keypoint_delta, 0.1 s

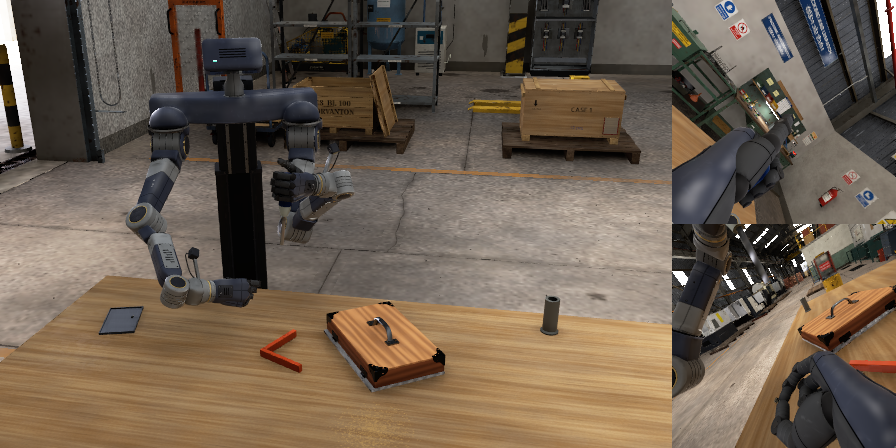R -248 847 1755, 35 37 86, 93 -10 -34, 0, tips 19 39 106, 20 51 108, 7 45 63, -10 43 56, -22 42 51. L -192 512 1712, -98 -17 1, -1 12 99, 0, tips 64 -96 80, 22 -35 71, 5 -34 72, -11 -32 71, -29 -45 76. Base. Camera 946, 0 35 93, 100 1 0

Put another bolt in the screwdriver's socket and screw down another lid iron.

R518509502526474501524474496t501504498i500496497m500499501r500500500l500500500 L500499500500501500500501500t500500500i500498494m500497492r500497494l500500498 B500500500
